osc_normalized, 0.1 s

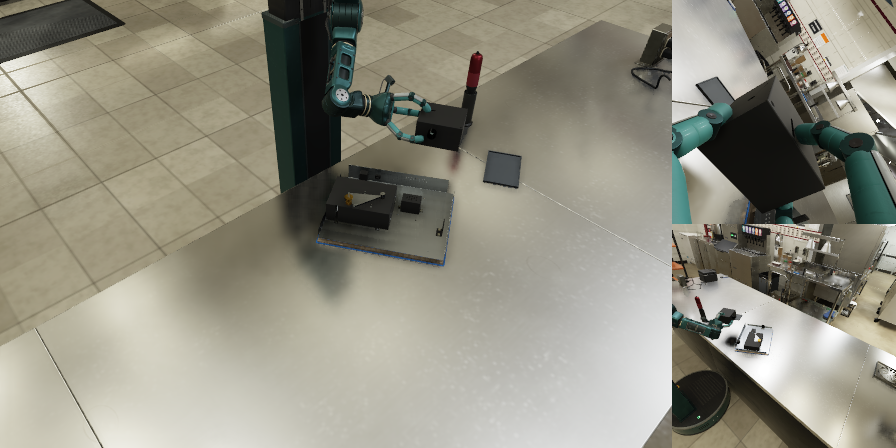R 400 -7 155, 87 50 -1, 44 -75 50, 83, tips 0 -62 152, 17 10 152, -59 34 152. Base. Camera 1154 -1002 932, -54 48 -69, 67 74 0

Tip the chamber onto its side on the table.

[0.003, -0.002, 0.025, 0.000, 0.000, 0.000, 0.08, 0.000, 0.000, 0.000, 0.000, 0.000, 0.000, 0.000, 0.000, 0.000, 0.000, 0.000, 0.000]
